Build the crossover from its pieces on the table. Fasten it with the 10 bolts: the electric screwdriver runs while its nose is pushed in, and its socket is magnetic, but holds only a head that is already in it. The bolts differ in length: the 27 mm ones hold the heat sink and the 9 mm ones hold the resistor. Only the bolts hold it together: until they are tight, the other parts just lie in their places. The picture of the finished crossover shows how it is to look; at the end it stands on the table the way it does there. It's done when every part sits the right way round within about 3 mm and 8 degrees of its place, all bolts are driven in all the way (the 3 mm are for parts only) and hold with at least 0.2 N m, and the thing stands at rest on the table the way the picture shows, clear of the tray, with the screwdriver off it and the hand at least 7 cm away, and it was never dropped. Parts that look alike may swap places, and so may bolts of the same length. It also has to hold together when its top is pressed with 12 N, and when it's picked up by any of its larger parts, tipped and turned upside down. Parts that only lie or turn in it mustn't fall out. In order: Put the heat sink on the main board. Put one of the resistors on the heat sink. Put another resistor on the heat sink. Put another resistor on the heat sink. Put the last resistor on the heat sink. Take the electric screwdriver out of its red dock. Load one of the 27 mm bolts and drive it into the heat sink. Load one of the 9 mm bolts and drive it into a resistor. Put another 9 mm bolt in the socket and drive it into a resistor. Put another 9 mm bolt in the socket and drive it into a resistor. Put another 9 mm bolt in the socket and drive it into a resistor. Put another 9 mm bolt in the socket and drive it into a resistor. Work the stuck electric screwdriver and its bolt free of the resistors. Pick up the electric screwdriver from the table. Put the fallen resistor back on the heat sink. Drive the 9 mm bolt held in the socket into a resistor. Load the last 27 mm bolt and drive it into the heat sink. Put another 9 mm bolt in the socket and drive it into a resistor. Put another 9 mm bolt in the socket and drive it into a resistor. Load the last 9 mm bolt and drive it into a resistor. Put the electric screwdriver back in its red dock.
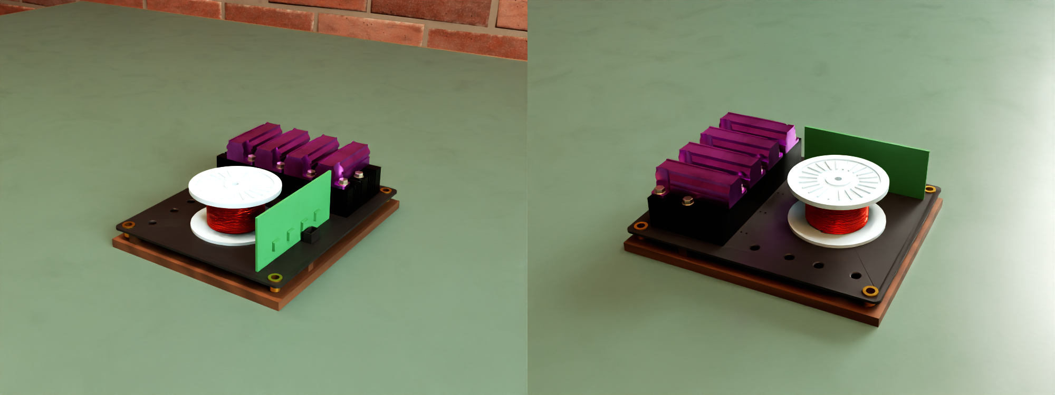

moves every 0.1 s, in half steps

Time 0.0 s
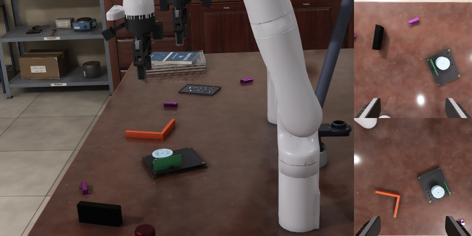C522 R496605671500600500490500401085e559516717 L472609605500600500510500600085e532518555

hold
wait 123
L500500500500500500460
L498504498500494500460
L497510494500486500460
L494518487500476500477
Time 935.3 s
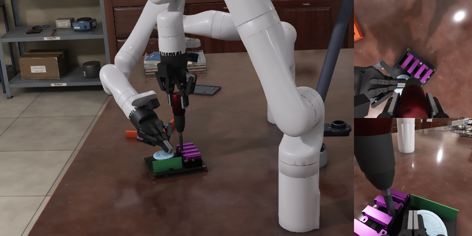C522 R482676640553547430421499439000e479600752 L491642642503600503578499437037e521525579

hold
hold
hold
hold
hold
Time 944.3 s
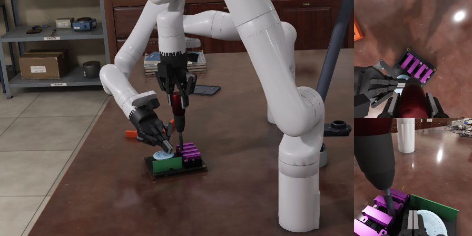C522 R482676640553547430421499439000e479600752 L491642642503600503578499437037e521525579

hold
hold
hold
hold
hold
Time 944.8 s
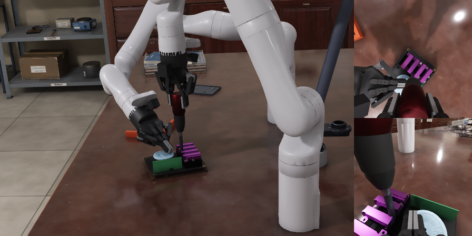C522 R482676640553547430421499439000e479600752 L491642642504600503578499437037e521525579

hold
hold
hold
hold
hold
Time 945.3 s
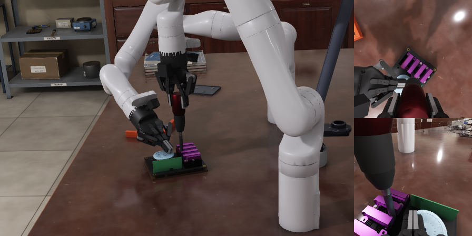C522 R482676640553547430421499439000e479600752 L491642642503600503578499437037e521525579

hold
hold
hold
hold
hold
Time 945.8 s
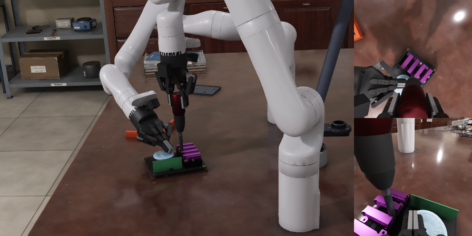C522 R482676640553547430421499439000e479600752 L491642642504600503578499437037e521525579

hold
hold
hold
hold
hold
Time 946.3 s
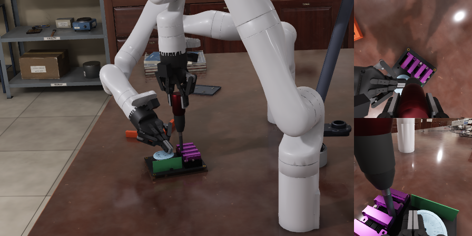C522 R482676640553547430421499439000e479600752 L491642642503600503578499437037e521525579

hold
hold
hold
hold
hold
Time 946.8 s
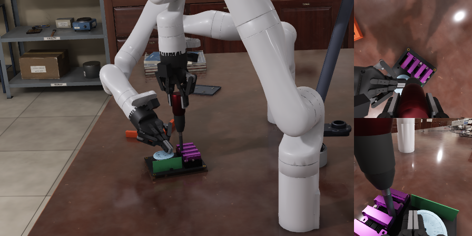C522 R482676640553547430421499439000e479600752 L491642642503600503578499437037e521525579

hold
hold
hold
hold
hold
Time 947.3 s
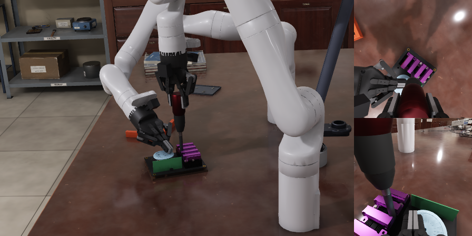C522 R482676640553547430421499439000e479600752 L491642642503600503578499437037e521525579

hold
hold
hold
hold
hold
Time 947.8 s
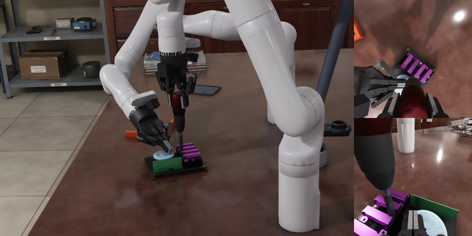C522 R482676640553547430421499439000e479600752 L491642642503600503578499437037e521525579

hold
hold
hold
hold
hold
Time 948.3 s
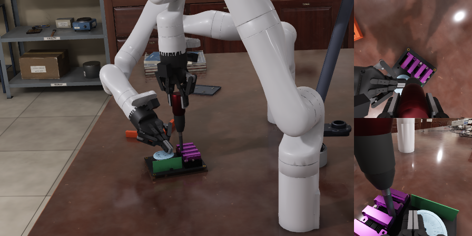C522 R482676640553547430421499439000e479600752 L491642642504600503578499437037e521525579

hold
hold
hold
hold
hold
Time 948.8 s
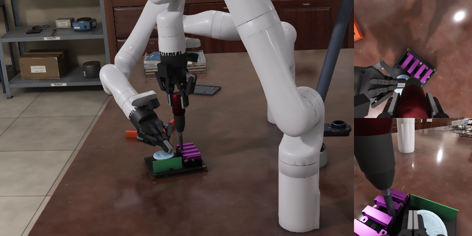C522 R482676640553547430421499439000e479600752 L491642642504600503578499437037e521525579

hold
hold
hold
hold
hold
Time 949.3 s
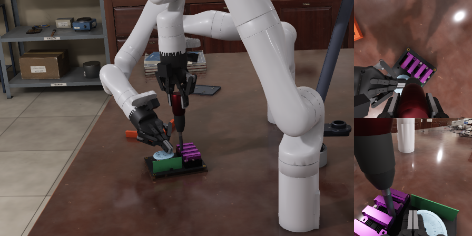C522 R482676640553547430421499439000e479600752 L491642642503600503578499437037e521525579

hold
hold
hold
hold
hold
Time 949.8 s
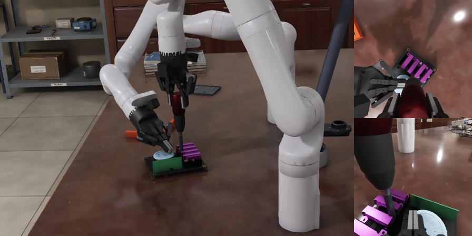C522 R482676640553547430421499439000e479600752 L491642642504600503578499437037e521525579

hold
hold
hold
hold
hold
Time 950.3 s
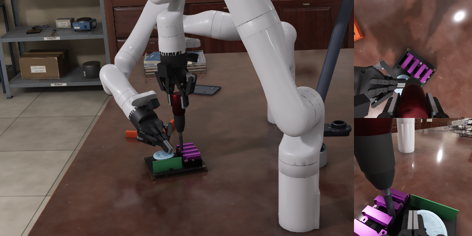C522 R482676640553547430421499439000e479600752 L491642642504600503578499437037e521525579

hold
hold
hold
L497476507e500496488
L497480507
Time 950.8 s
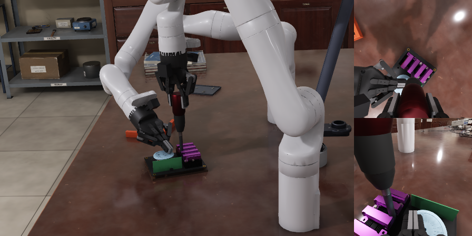C522 R482676640553547430421499439000e479600752 L491642642503600503578499437037e520525578

L497486507
L497492507
L497496507
L499500504
hold
